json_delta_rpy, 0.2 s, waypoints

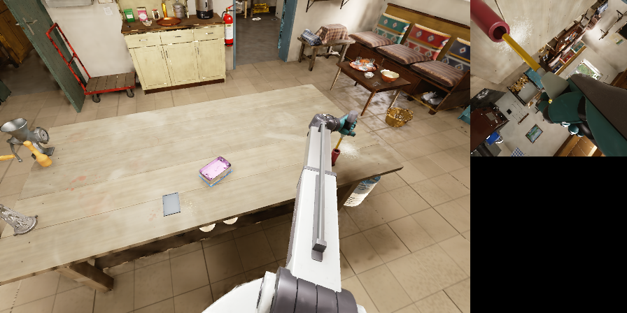R 603 -622 258, -60 -79 -11, 79 -56 -27, 0, tips 37 65 102, 19 31 75, 5 29 74, -8 25 71, -20 27 71. Base. Camera 31 147 905, 65 -19 -73, -27 -96 0

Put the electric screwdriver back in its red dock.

{"arm": {"position": {"x": 0.8, "y": -11.4, "z": -17.6}, "rotation": {"roll": 0.3, "pitch": -0.3, "yaw": 0.3}, "thumb": {"thumb_x": -3.0, "thumb_y": 9.4, "thumb_z": -5.7}, "index": {"index_x": -0.7, "index_y": -0.1, "index_z": -20.1}, "middle": {"middle_x": 1.0, "middle_y": 0.0, "middle_z": -5.0}, "ring": {"ring_x": -0.4, "ring_y": 2.0, "ring_z": -18.0}, "little": {"little_x": 3.1, "little_y": 0.1, "little_z": -21.9}}}
